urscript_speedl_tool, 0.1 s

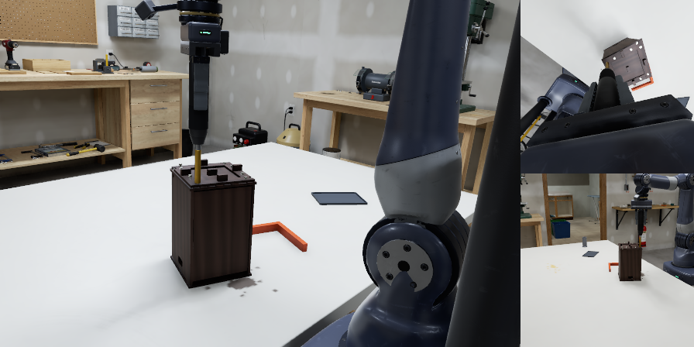R -97 93 709, 0 100 0, -29 0 96, 33. Base. Camera 436, 2 29 96, 100 -6 0

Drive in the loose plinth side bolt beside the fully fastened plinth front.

speedl(in_tool([0.001, 0.004, -0.142, -0.03, 0.01, -0.03]), a=5)
rq_move(255)
set_base([0.000, 0.000, 0.00])
